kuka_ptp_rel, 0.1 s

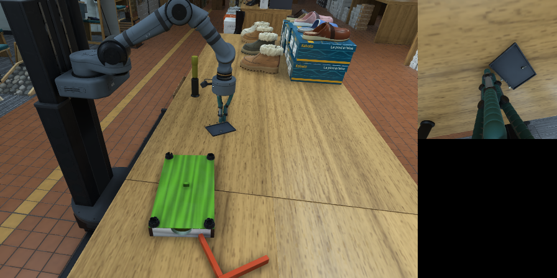R joints 19 -32 53 88 -12 46 -33, 621 48 13, 0 0 -100, 56 -83 0, 6. Torso joints 704. Base. Camera 695 -981 610, -11 82 -57, 99 14 2

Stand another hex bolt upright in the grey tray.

GRIP(20.0)
